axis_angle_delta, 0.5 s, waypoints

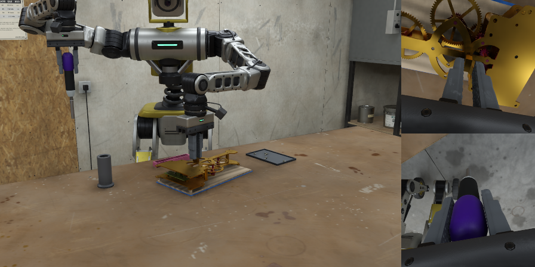R 390 -287 313, 0 0 -100, 25 -97 0, 34. L 538 121 79, 1 0 -100, 74 -67 1, 12. Base. Camera 1709 168 450, -97 -3 -25, -3 100 -1

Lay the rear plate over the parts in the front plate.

right position: 0.0 0.0 0.1; gripper: 0.0
left position: -0.1 0.0 4.6
base: 0.0 0.0 0.0
